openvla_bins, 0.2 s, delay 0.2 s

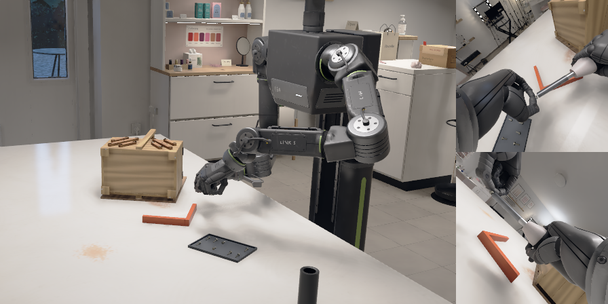R -84 110 1715, -69 72 -3, -63 -62 -47, 0, tips 14 41 101, 18 46 104, 4 29 99, -11 39 103, -23 39 90. L -44 119 1591, -6 88 47, 100 2 9, 0, tips 15 -35 90, 16 -45 92, 5 -38 53, -8 -36 47, -18 -35 43. Base. Camera 622, 4 -97 -26

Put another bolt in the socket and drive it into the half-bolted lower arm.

128 129 126 128 128 128 0 128 128 128 128 128 128 128 128 128 128 128 128 128 128 128 128 128 128 128 128 128 0 128 128 128 128 128 128 128 128 128 128 128 128 128 128 128 128 128 128
